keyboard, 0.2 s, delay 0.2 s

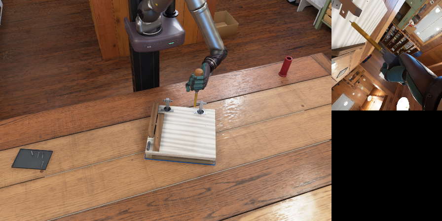R 87 840 918, -95 5 -30, 30 20 -93, 0, tips 35 63 103, 20 37 69, 5 35 70, -9 28 69, -21 27 69. Base. Camera 1087, 1 74 68, 100 -1 0

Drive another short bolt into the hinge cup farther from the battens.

> f8
